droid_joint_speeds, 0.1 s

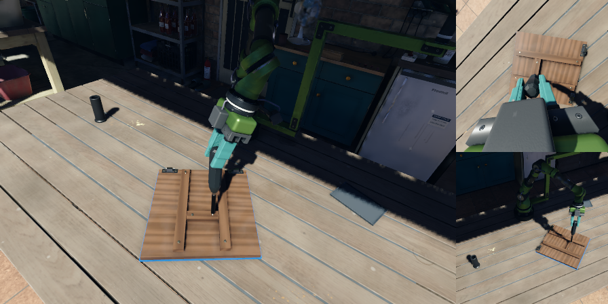R joints -42 20 -13 87 -37 76 46, 439 186 234, 31 -19 -93, -53 -85 0, 29. Camera 792 431 593, -67 -40 -62, -57 82 8

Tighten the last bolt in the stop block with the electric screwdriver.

[0.00, 0.00, 0.00, 0.00, 0.00, 0.00, 0.00, 1.00]
